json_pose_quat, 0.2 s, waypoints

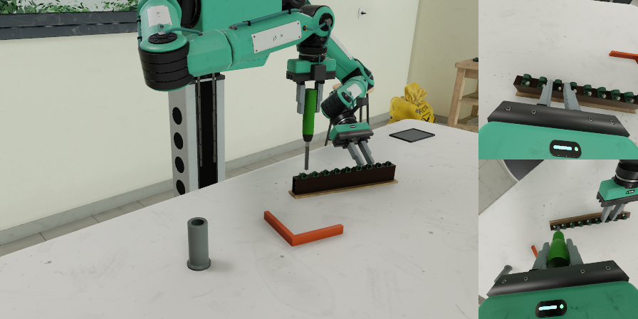R 488 -86 233, 0 0 -100, 36 93 0, 34. L 560 86 66, 77 -30 -57, -36 -93 0, 23. Base. Camera 1161 -896 500, -70 61 -36, 65 76 0
{"right": {"position": [0.488, -0.086, 0.233], "rotation": [0.002, -0.184, -0.983, -0.001], "gripper": 0.034}, "left": {"position": [0.560, 0.086, 0.066], "rotation": [0.086, 0.871, -0.163, 0.455], "gripper": 0.023}, "base": [0.000, 0.000, 0.000]}

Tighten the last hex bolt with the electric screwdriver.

{"right": {"position": [0.483, -0.100, 0.232], "rotation": [0.002, -0.184, -0.983, 0.000], "gripper": 0.024}, "left": {"position": [0.560, 0.086, 0.063], "rotation": [0.084, 0.873, -0.164, 0.452]}}
